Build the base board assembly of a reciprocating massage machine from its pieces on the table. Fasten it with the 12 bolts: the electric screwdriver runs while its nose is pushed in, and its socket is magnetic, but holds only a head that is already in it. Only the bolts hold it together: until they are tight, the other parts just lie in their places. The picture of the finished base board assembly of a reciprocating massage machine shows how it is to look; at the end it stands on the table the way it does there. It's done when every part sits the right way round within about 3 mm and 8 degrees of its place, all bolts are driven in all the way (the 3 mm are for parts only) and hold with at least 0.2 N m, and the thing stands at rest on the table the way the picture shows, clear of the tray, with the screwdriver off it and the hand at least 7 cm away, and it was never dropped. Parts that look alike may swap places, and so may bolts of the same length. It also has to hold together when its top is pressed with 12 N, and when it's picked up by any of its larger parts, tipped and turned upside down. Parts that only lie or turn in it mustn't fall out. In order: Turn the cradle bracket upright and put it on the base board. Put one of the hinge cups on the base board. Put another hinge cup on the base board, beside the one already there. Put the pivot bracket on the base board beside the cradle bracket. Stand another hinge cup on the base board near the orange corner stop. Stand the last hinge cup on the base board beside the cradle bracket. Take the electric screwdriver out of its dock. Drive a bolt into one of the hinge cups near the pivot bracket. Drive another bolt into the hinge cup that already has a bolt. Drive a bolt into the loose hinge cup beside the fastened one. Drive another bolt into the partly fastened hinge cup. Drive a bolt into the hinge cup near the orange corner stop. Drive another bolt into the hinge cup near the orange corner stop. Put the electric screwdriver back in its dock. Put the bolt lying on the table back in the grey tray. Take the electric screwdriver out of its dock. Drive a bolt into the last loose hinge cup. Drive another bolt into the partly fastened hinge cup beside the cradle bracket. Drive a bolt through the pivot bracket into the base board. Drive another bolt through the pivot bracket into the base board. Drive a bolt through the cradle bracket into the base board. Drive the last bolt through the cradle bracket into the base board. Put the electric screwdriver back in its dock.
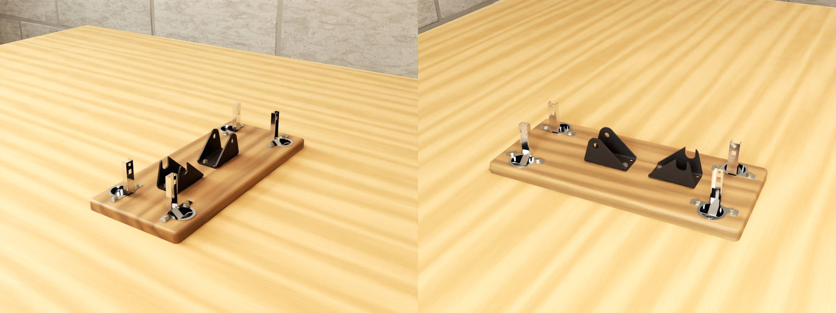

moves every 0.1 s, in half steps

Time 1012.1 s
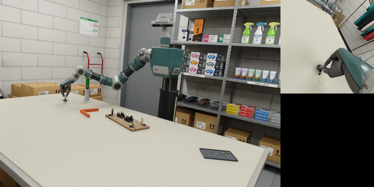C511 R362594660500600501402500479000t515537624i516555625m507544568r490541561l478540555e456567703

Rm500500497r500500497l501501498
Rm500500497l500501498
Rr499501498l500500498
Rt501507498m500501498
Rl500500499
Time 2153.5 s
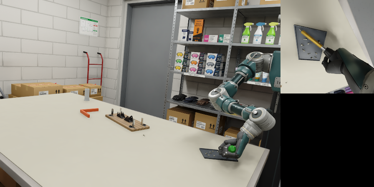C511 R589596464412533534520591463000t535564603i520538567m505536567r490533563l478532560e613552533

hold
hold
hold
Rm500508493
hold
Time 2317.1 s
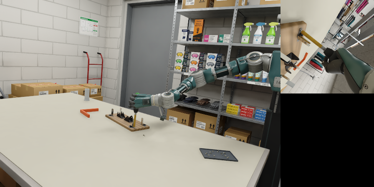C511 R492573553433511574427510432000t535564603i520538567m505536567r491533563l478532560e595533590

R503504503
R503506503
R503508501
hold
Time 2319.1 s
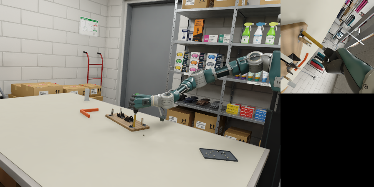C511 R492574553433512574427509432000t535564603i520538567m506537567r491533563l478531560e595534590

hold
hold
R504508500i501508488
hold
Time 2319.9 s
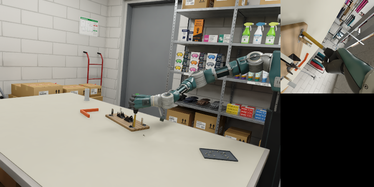C511 R492574553433512574427509432000t535564603i520538567m506536567r490533563l478531560e595534589

hold
hold
Rr499511491
hold
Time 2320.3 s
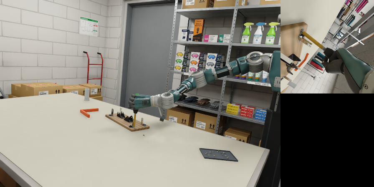C511 R492574553433513574427509432000t535564603i520538567m506536567r490533563l478531560e595534589

hold
hold
hold
hold
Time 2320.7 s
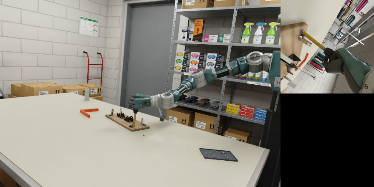C511 R492574553433513574427509432000t535564603i520538567m506536567r491533563l478531560e595534589

hold
hold
Ri500509489
hold
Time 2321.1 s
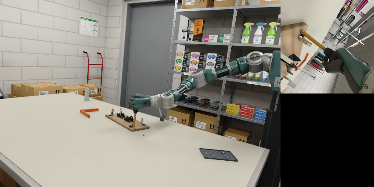C511 R492574553433513573427509432000t535564603i520538567m506536567r491533563l478531560e595534589

Rr500511491
hold
hold
Rl501509488
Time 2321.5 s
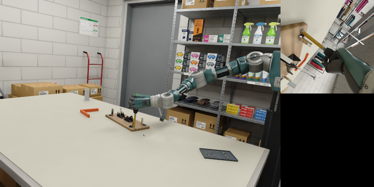C511 R492574553433513574427509432000t535564603i520538567m506536567r491533563l478531560e595534589

hold
hold
Rr499511491
hold
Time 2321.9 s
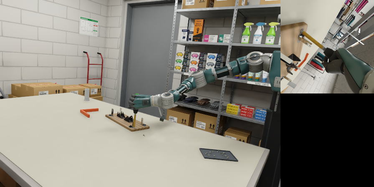C511 R492574553433513573427509432000t535564603i520538568m506536567r491533563l478532560e595534589

Ri501508488
Rm499508493
hold
Rr498511491
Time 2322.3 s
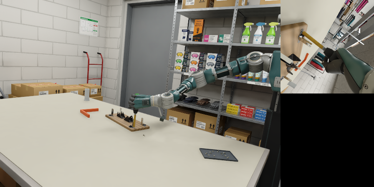C511 R492574553433512574427509432000t535564603i520538567m505536567r491533563l478532560e595534589

hold
Rl500508488
Rm500508493
hold
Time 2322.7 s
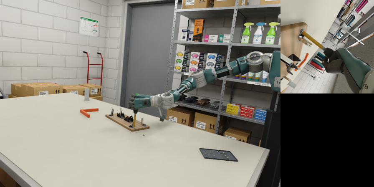C511 R492574553433513574427509432000t535564603i520538567m505536567r490533563l478531560e595534589

hold
hold
hold
hold
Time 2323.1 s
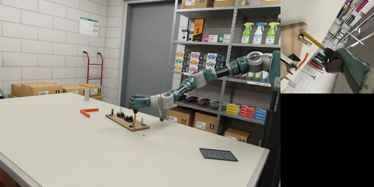C511 R492574553433512574427509432000t535564603i520538567m505536567r490533563l478531560e595534589

Ri500508488
Rr499511491
hold
R506508499
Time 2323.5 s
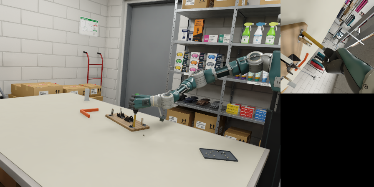C511 R492574553433512574427509432000t535564603i520538567m505536567r490533563l478531560e595534589

R506504499
R506500498
R506498498
R506494498m500508493
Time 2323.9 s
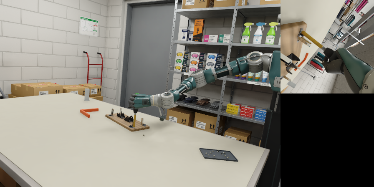C511 R491573553433512574427509432000t535564603i520538567m505536567r491533563l478532560e595534590

R506492498
R506492499
hold
R504494500
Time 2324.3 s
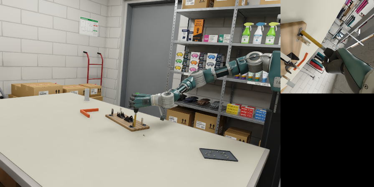C511 R492572553433511573427510432000t535564603i520538567m505536567r491533563l478532560e595533590

Rr500511491
R504496500
R504496500
Rr499511491
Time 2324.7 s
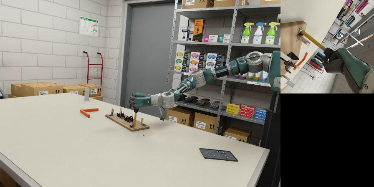C511 R492572553433511574427510432000t535564603i520538567m505536567r491533563l478532560e595533590

hold
hold
hold
hold
hold
hold
Rr498511491
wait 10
Rr499511491l501508487
Rm500508494
hold
hold
hold
hold
hold
Rl500508488
hold
R503496501
hold
R503496503
R503498503
R503500501
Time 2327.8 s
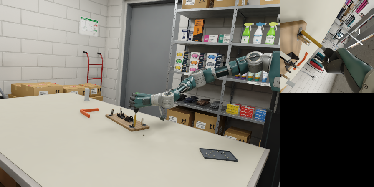C511 R492572553433511574427510432000t535564603i520538567m506536567r491533563l478531560e595533591

R503502501i501508488r499511492
R503502501
R503504501
R503506501
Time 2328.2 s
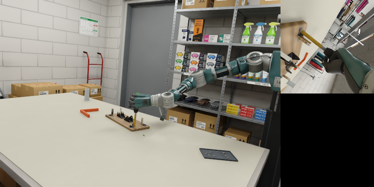C511 R492573553433511574427510432000t535564603i520538567m506536567r491533563l478531560e595533590

R503508501
hold
R504506498
R504506498
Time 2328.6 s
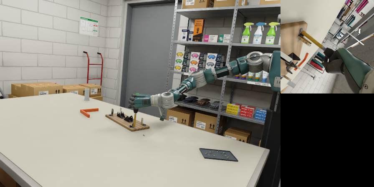C511 R492573554433512574427510432000t535564603i520538567m506536568r491533563l478531560e595534590

hold
R506506499
R506506499
Rr499511491
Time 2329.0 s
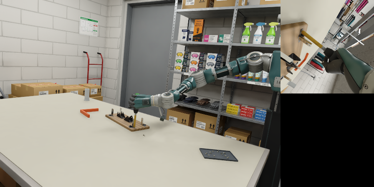C511 R492574553433512573427509432000t535564603i520538567m506536568r491533563l478531560e595534590

R504506500
hold
Rm499508493
hold
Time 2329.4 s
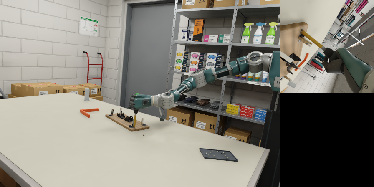C511 R492574553433512573427509432000t535564603i520538567m505536567r491533563l478531560e595534590

R504506500l501509488
Ri500508488
hold
R504506500
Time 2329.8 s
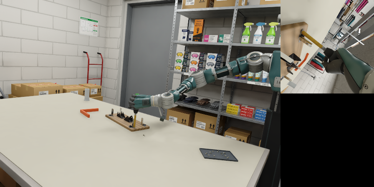C511 R492574554433512574427509432000t535564603i520538567m505536567r491533563l478532560e595534590

hold
hold
hold
hold
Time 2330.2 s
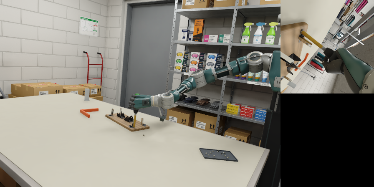C511 R492574554433512573427509432000t535564603i520538567m505536568r491533563l478532560e595534590

R504508500m500508494
Rl500508488
hold
hold
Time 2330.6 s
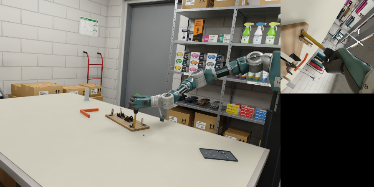C511 R492574553432512573428509431000t535564603i520538568m505537568r491533563l478532560e596534590

hold
R504508500
Rm501508493
hold
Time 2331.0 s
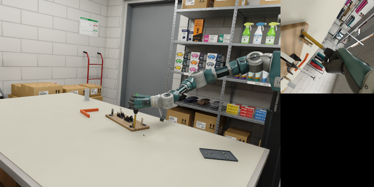C511 R492574554433512573427509432000t535564603i520538567m506536568r491533563l478532560e596534590

hold
Rm500508493
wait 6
Rm499508493
hold
hold
hold
hold
Rl500508487
hold
hold
hold
hold
Rm500508493
hold
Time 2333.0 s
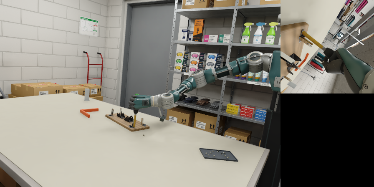C511 R492574554433512573427509432000t535564603i520538567m505536567r491533563l478531560e596534590

hold
Ri501509488
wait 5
Rm500509494
Rl501509488
hold
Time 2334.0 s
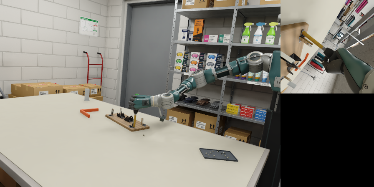C511 R492574554433512573427509432000t535564603i520538567m505536568r491533563l478531560e596534590

hold
hold
hold
R506506499
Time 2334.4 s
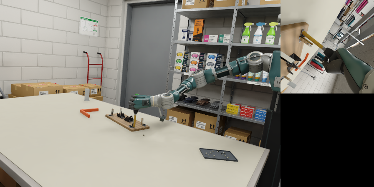C511 R492574554433512573427509432000t535564603i520538567m505536568r491533563l478532560e595534590

R506502498m500508493
R506500498
R506496498
R506494499
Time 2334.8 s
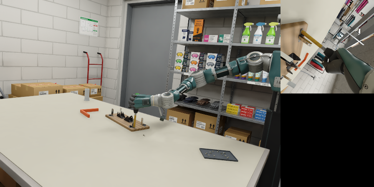C511 R492573554433512573427510432000t535564603i520538567m506536567r491533563l478532560e595534590

R506494499
R506494499
R506496499l500508488
R507498501
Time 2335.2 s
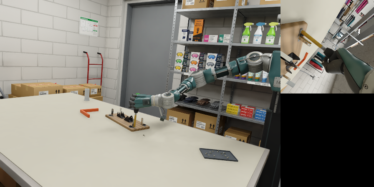C511 R492573553433511574427510432000t535564603i520538567m506536567r491533563l478532560e595534591

R505504502
R503506501r498511492
R503508501
R503508501
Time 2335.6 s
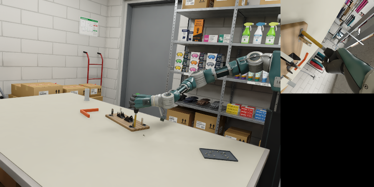C511 R492573554433512574427509432000t535564603i520538567m506536567r490533563l478531560e596534590

hold
R504506500
R504506500r499511491
hold
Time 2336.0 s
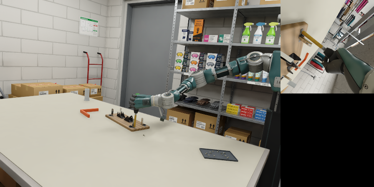C511 R492574554433512574427509432000t535564603i520538567m506536567r491533563l478531560e596534590

R504506500
Ri500509489
R504506500
hold
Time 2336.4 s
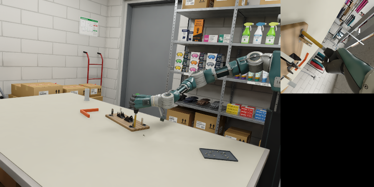C511 R492574554433512574427509432000t535564603i520538567m506536567r491533563l478531560e596534590

R504506500
hold
R504506500
hold
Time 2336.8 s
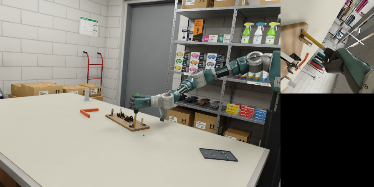C511 R492574554433512574427509432000t535564603i520538567m506536567r491533563l478531560e596534590

R504508500
hold
hold
hold
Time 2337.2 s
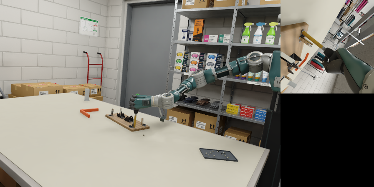C511 R492574554433512574427509432000t535564603i520538567m506536567r491533563l478531560e596534590

Ri501509488
hold
hold
hold
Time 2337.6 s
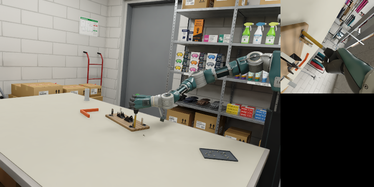C511 R492574554433512574427509432000t535564603i520538567m506536567r491533563l478531560e596534590

hold
hold
hold
hold
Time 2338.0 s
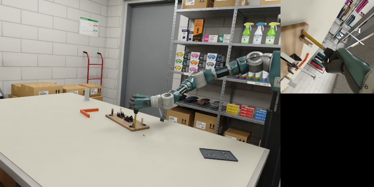C511 R492574554433512574427509432000t535564603i520538567m506536567r491533563l478531560e596534590

hold
Rm499508494
Rl500508488
hold
